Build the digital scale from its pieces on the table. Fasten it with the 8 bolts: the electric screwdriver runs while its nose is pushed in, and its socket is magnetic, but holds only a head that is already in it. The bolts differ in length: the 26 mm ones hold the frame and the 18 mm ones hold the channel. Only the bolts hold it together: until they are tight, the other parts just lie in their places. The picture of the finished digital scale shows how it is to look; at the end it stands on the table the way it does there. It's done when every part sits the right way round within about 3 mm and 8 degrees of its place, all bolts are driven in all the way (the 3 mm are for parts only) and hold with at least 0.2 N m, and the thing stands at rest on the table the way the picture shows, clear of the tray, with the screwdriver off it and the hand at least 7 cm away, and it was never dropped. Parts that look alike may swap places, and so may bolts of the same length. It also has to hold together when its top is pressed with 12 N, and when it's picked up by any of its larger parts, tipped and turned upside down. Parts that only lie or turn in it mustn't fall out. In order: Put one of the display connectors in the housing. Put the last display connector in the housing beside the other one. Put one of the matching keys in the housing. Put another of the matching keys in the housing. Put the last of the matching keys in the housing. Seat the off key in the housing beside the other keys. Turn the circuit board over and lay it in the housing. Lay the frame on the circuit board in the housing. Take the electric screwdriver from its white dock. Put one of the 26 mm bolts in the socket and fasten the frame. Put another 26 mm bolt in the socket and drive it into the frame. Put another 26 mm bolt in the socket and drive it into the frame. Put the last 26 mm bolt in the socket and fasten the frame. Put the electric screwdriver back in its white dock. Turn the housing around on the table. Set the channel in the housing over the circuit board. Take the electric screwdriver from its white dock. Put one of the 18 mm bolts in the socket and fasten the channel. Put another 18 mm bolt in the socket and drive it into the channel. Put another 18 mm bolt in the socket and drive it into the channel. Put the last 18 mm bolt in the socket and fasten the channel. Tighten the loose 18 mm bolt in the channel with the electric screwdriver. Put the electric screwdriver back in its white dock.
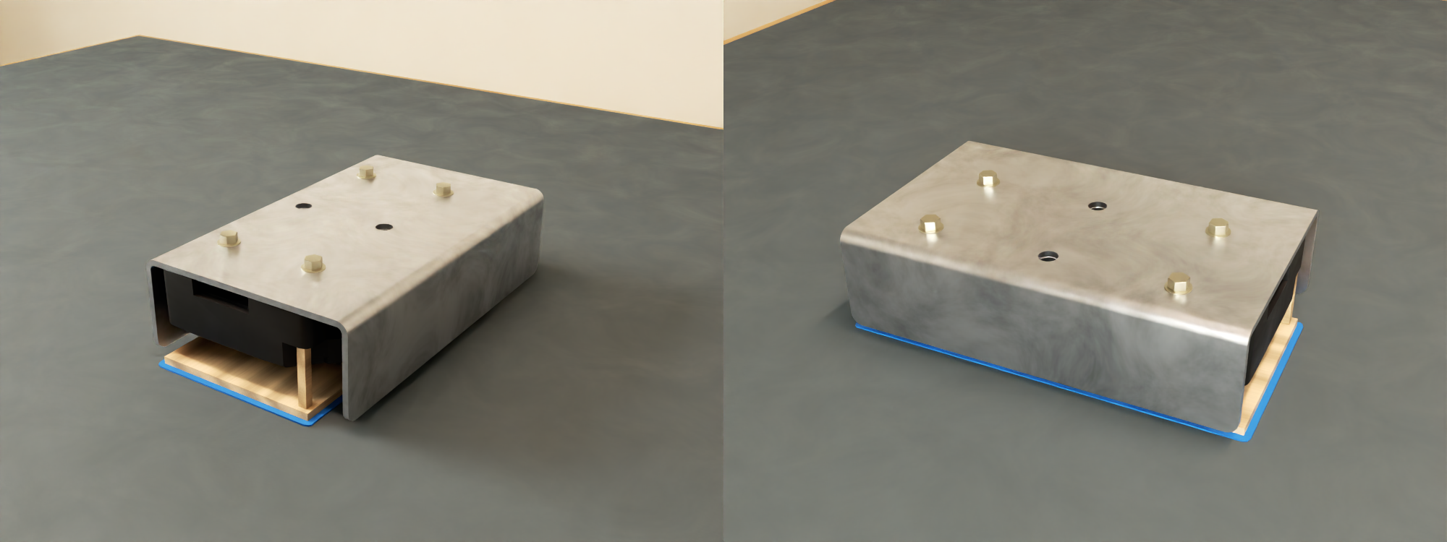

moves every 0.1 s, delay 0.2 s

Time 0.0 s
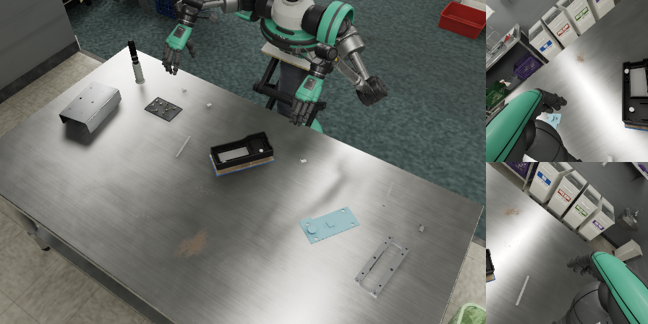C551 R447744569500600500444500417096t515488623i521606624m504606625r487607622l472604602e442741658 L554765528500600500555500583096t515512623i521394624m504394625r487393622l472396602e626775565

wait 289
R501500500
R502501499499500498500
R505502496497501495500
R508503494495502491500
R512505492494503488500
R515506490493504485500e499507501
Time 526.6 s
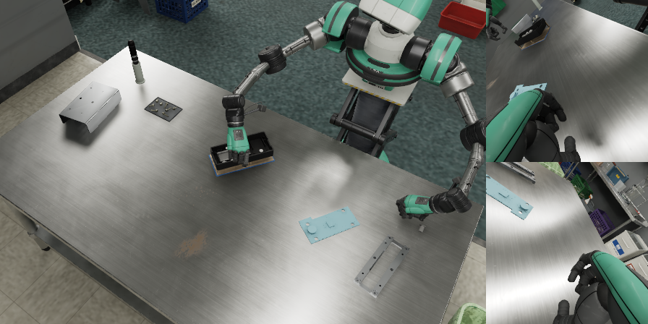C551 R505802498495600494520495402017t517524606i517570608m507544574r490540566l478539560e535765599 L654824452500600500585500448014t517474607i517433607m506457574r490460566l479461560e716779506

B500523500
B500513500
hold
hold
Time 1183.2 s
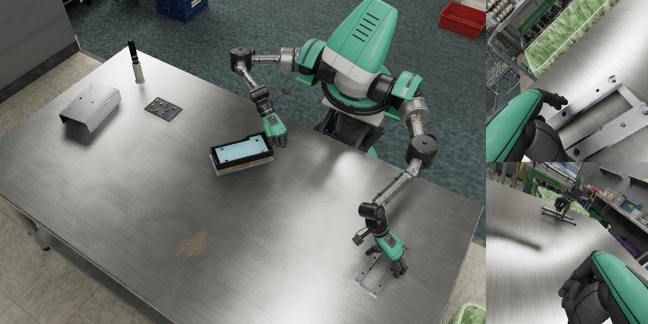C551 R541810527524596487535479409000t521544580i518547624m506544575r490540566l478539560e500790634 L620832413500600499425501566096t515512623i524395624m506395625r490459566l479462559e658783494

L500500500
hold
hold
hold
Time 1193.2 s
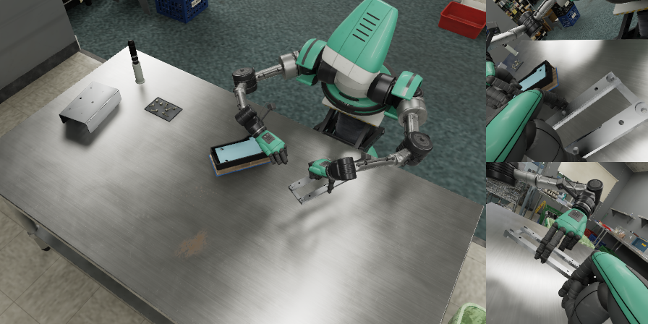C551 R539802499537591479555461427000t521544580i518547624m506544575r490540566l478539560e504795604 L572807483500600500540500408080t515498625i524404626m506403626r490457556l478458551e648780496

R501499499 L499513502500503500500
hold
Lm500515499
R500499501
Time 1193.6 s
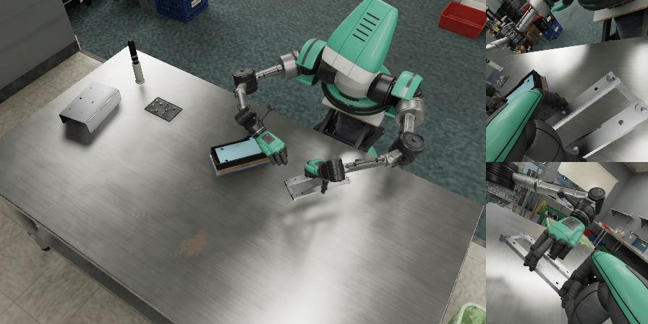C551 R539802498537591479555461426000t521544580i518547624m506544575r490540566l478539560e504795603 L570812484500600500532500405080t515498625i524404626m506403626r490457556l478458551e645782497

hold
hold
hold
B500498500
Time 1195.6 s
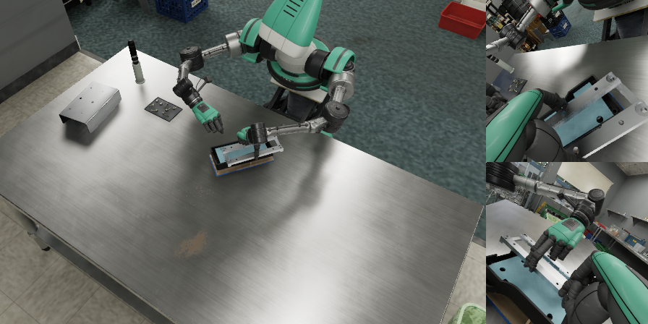C551 R476802540538590479556460427000t521544580i518547624m506544575r490540566l478539560e441795645 L507812526500600500532500405080t515498625i523404626m506403626r490457556l478458551e582782539

B500486500
hold
hold
hold
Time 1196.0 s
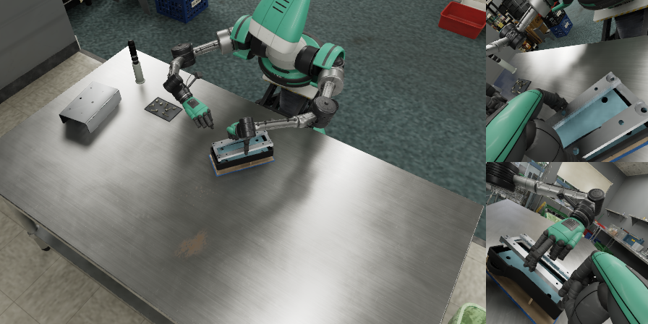C551 R470802544538590479556460428000t521544580i518547624m506544575r490540566l478539560e435795649 L501812530500600500532500405080t515498625i523404626m506403626r490457556l478458551e576782543

hold
hold
hold
hold
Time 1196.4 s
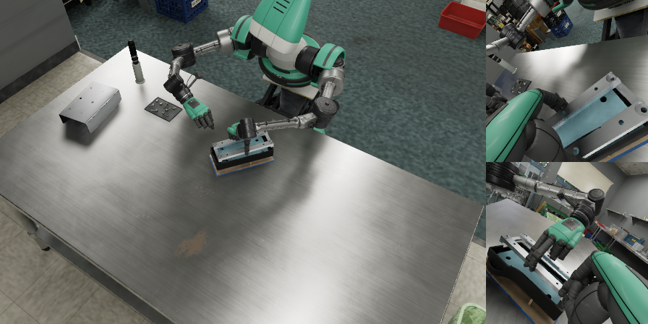C551 R470802544538590479556460427000t521544580i518547624m506544575r490540566l478539560e435795649 L501812530500600500532500405080t515498625i523404626m506403626r490457556l478458551e577782543

Lt501466497
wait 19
Li500519501
hold
Li499518501
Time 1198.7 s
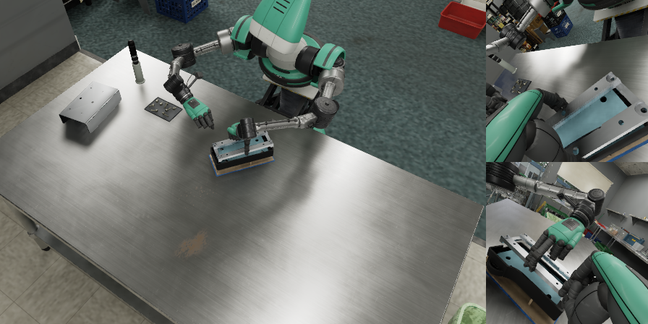C551 R471802544538590479556460427000t521544580i518547624m506544575r490540566l478539560e435795649 L502812530500600500532500405080t515498625i523404626m506403626r490457556l478458551e577782543

hold
hold
hold
hold
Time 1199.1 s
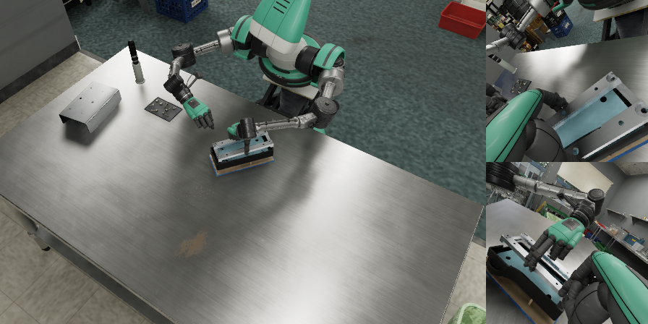C551 R471802544538590479556460427000t521544580i518547624m506544575r490540566l478539560e435795649 L502812530500600500532500405080t515498625i524404626m506403626r490457556l478458551e577782543

hold
hold
hold
Lt502466498
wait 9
Lt503466498
hold
Lm500515500
hold
hold
hold
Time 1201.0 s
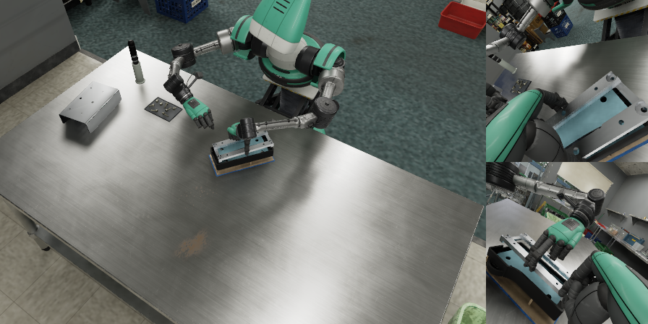C551 R471802544538590479556460427000t521544580i518547624m506544575r490540566l478539560e435795649 L502812530500600500532500405080t515499625i524404626m506403626r490457556l478458551e577782543

hold
hold
hold
hold
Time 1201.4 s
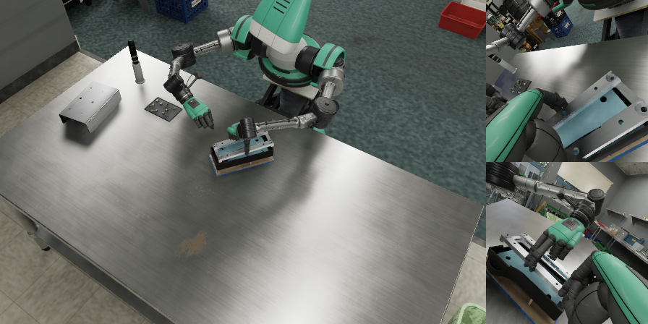C551 R471802544538590479556460427000t521544580i518547624m506544575r490540566l478539560e435795649 L502812530500600500532500405080t515499625i524404626m506403626r490457556l478458551e577782543

L499499502502500500500t501466497
L498500503505500499500
L498503503505500499500
L498505501
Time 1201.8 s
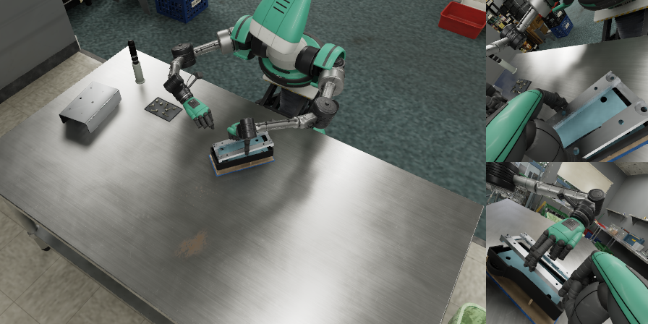C551 R471802544538590479556460427000t521544580i518547624m506544575r490540566l478539560e435795649 L501812530500600503532502405080t515498625i524404626m506403626r490457556l478458551e575783543

L500504500501500500500
L501501499
L501499498
L501498499
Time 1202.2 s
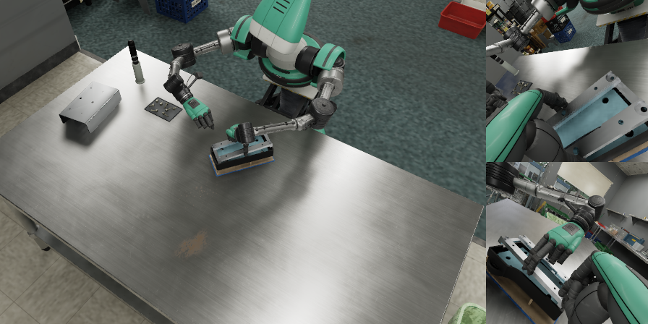C551 R471802544538590479556460427000t521544580i518547624m506544575r490540566l478539560e435795649 L501814531501600507533506406079t515498625i524404626m506403626r490457556l478458551e574784543

L501499500499500500500
L501500501497500499500
L500502501496500499500
L499502501497500499500t502466498
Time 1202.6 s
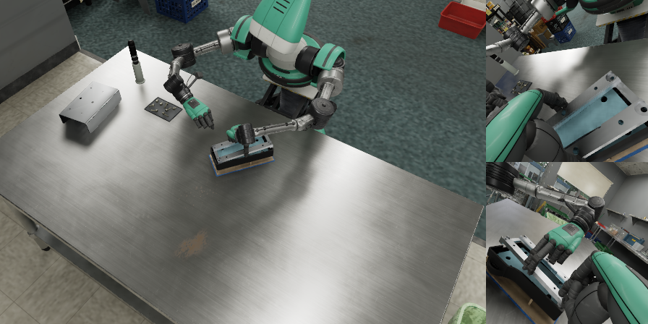C551 R471802544538590479556460427000t521544580i518547624m506544575r490540566l478539560e435795649 L501815530501600506533505406079t515498625i524404626m506403626r490457556l478458551e574784543

L498501501
L498500501499500500500t503466498
L499501501
L500503501
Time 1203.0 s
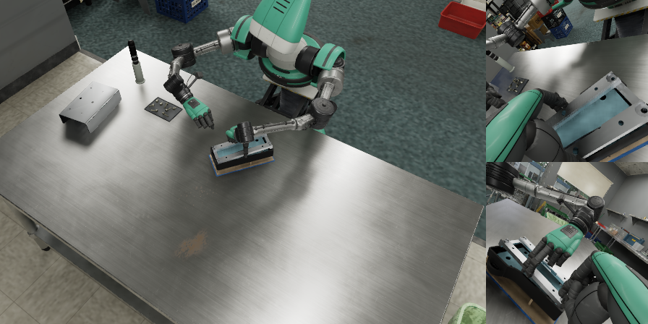C551 R471802544538590479556460427000t521544580i518547624m506544575r490540566l478539560e435795649 L500816530503600502532501405080t515498625i524404626m506403626r490457556l478458551e574784543

hold
L500501500
L501501500
hold
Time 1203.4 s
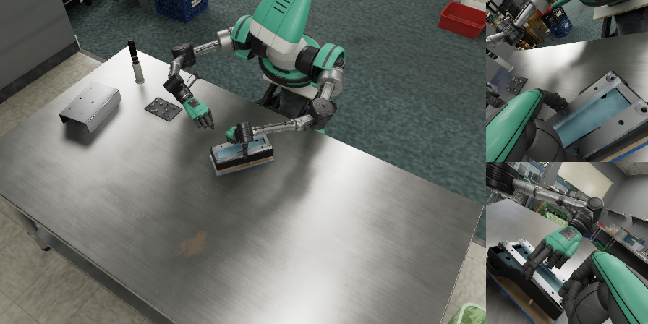C551 R471802544538590479556460427000t521544580i518547624m506544575r490540566l478539560e435795649 L500817530502600501532501405080t515498625i524404626m506403626r490457556l478458551e574784543

L500500500
L500499500
L500499500500500501500m499515499
L500499501499500502500
L500500500499500502500
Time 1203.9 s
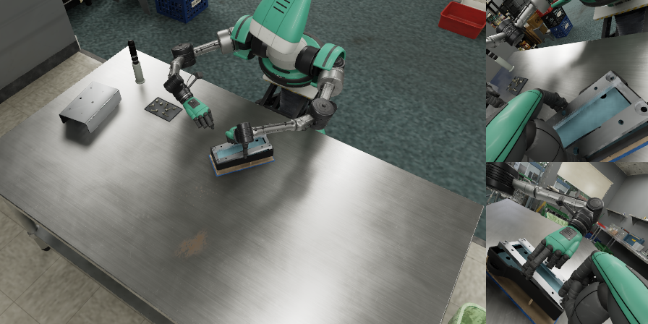C551 R471802544538590479556460427000t521544580i518547624m506544575r490540566l478539560e435795649 L500817530502600502532501405080t515498625i524404626m506403626r490457556l478458551e575785543

hold
L501500500500500501500
hold
L501500500
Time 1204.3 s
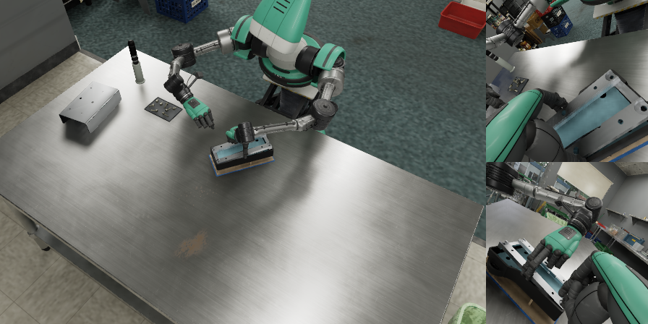C551 R471802544538590479556460428000t521544580i518547624m506544575r490540566l478539560e435795649 L500817530500600501532501405080t515498625i524404626m506403626r490457556l478458551e576785543

hold
hold
L501499500
hold
Lt501466497
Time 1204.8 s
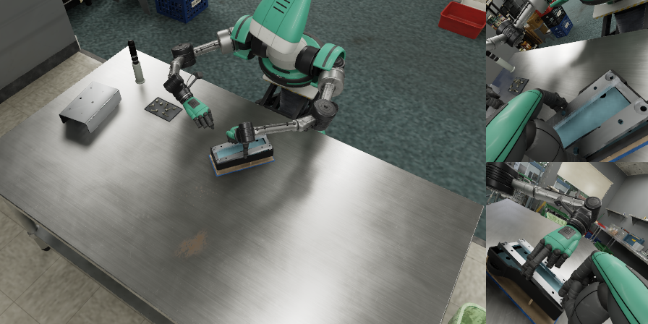C551 R471802544538590479556460427000t521544580i518547624m506544575r490540566l478539560e435795649 L500817531500600501532501405080t515498625i523404626m505403626r490457556l478458551e576785543

Li499518501
hold
hold
hold
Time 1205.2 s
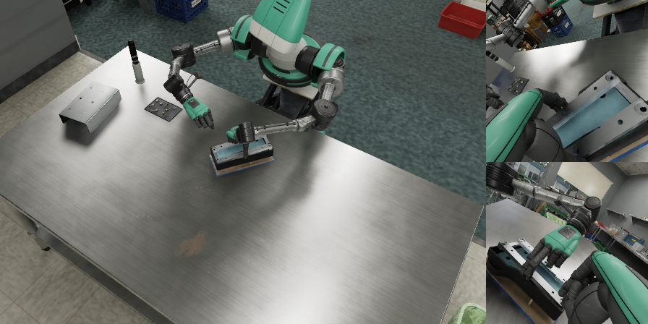C551 R471802544538590479556460427000t521544580i518547624m506544575r490540566l478539560e435795649 L501817530500600501532501405079t515498625i523404626m505403626r490457556l478458551e576785543

Li499519502
hold
hold
hold
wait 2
